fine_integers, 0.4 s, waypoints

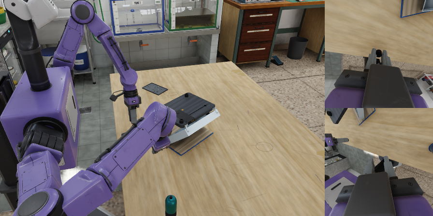R 395 -203 258, 0 51 -86, 27 -83 -49, 30. L 362 188 94, 0 -23 -97, 18 -96 23, 18. Base. Camera 292 -844 827, 17 82 -55, 98 -22 -1
39536,-20301,25795,-25879,-3510,-1007,2970,36201,18814,9417,28968,2584,-374,1765,0,0,0

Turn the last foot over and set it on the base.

38915,-11417,25908,-20146,-5500,-3308,2970,37152,10420,16778,23036,5309,-2329,1162,1,-1,0
